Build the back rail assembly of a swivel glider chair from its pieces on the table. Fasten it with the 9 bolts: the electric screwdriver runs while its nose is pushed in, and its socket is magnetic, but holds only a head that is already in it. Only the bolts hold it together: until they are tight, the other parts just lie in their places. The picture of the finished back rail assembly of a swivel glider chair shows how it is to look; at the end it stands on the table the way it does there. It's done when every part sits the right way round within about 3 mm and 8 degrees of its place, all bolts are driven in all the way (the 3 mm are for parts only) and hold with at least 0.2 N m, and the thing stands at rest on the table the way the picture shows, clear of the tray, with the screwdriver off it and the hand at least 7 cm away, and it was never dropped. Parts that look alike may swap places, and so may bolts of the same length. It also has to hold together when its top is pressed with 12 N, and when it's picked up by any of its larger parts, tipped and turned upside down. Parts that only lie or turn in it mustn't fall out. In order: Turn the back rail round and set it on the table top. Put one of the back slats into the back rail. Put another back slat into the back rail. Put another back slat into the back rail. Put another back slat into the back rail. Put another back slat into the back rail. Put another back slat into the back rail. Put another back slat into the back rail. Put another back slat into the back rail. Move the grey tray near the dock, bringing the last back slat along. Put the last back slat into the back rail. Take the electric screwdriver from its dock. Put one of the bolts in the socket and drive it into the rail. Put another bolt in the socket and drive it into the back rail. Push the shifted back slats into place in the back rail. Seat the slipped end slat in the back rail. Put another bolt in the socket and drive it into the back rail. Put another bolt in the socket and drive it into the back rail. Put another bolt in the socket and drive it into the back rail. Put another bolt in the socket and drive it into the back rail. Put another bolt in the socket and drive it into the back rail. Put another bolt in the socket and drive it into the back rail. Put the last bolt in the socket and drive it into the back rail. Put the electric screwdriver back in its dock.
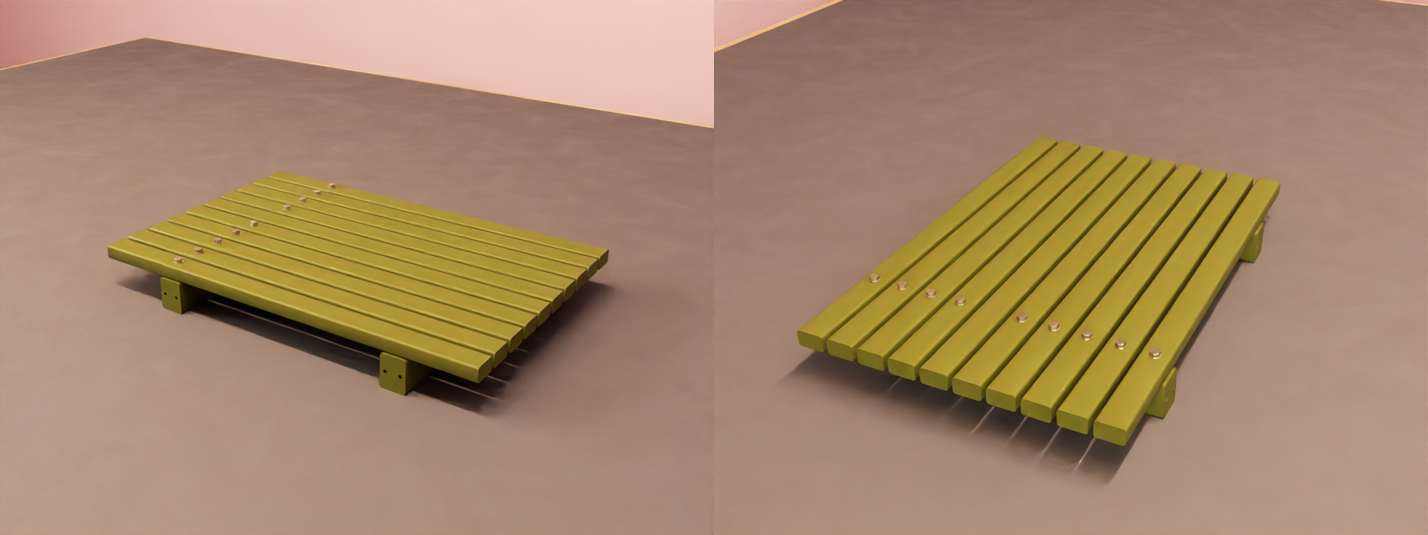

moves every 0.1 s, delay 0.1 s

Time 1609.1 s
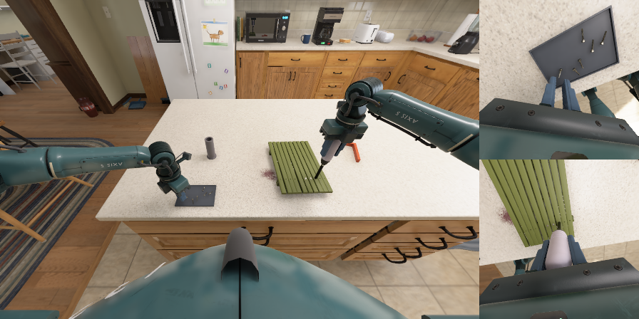C545 R580598354500600502600500503033e617549288 L448634333500600500578499437014e391550292 E500545

hold
hold
hold
hold
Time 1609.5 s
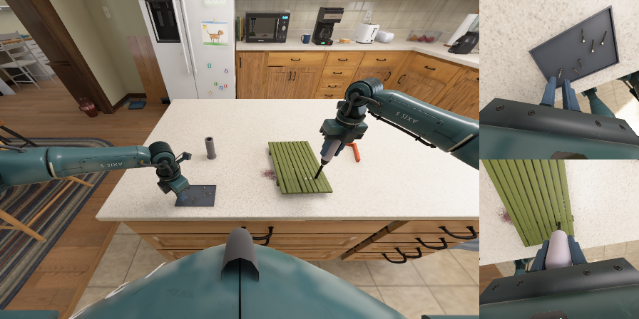C545 R580598354500600502600500503033e617549288 L448634333500600500578499437014e391550292 E500545

hold
hold
hold
hold
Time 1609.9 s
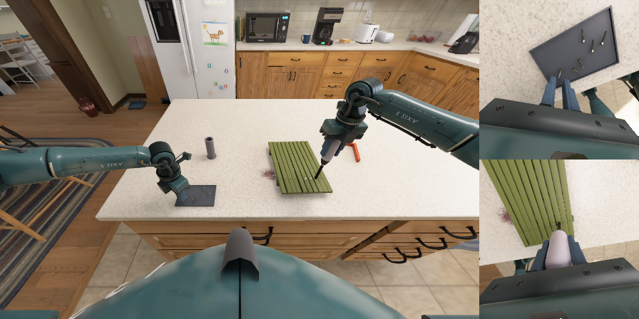C545 R580598354500600502600500503033e617549288 L448634333500600500578499437014e391550292 E500545

hold
hold
hold
hold
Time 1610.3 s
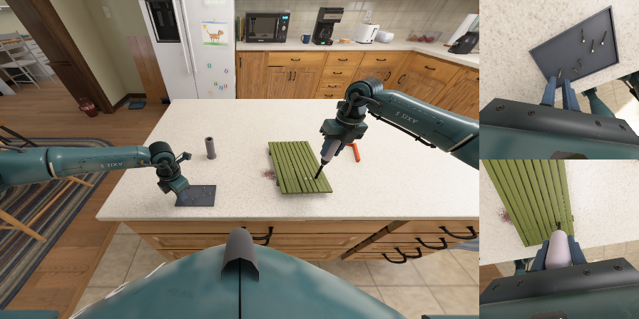C545 R580598354500600502600500503033e617549288 L448634333500600500578499437014e391550292 E500545

hold
hold
hold
hold
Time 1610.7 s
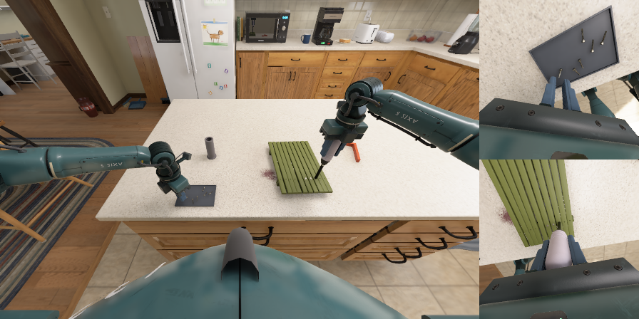C545 R580598354500600502600500503033e617549288 L448634333500600500578499437014e391550292 E500545

hold
hold
hold
hold
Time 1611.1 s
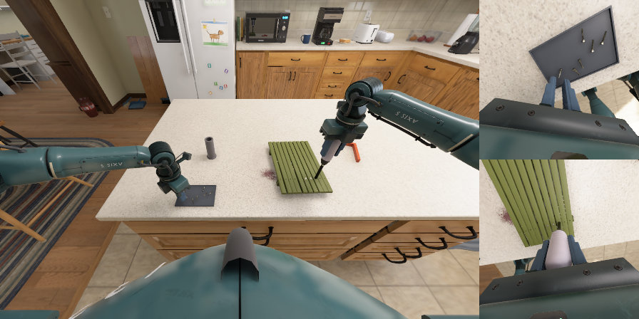C545 R580598354500600502600500503033e617549288 L448634333500600500578499437014e391550292 E500545

hold
hold
hold
hold
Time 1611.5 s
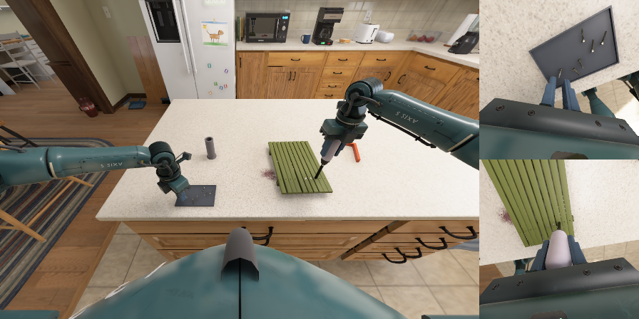C545 R580598354500600502600500503033e617549288 L448634333500600500578499437014e391550292 E500545

hold
hold
hold
hold
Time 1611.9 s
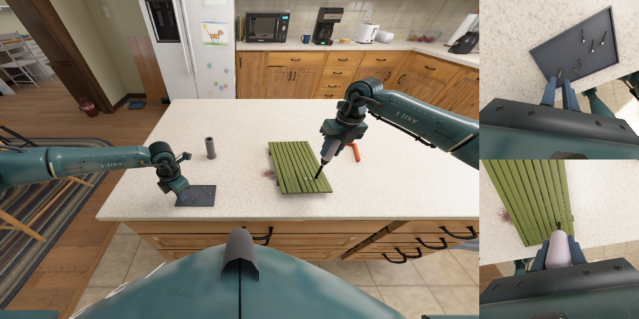C545 R580598354500600502600500503033e617549288 L448634333500600500578499437014e391550292 E500545

hold
hold
hold
hold
